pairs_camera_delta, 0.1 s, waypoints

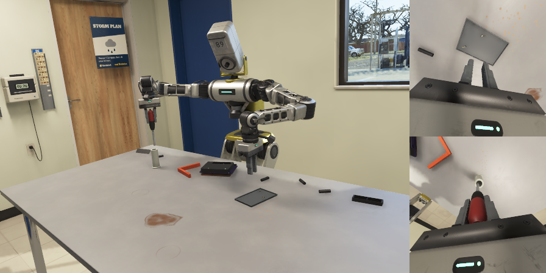R -288 -86 1709, 8 97 22, -96 14 -25, 30. L 191 136 1268, 9 97 23, -64 23 -73, 20. Base. Camera 549, -9 -97 -23

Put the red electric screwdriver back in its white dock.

R: position x=-5 y=+6 z=+3 rotation rx=+0.1 ry=+0.3 rz=+0.1 grip=-10 | L: position x=+0 y=+0 z=+0 rotation rx=+0.1 ry=-0.2 rz=+0.0 | base forward=-1 left=+0 turn_left=+0.0
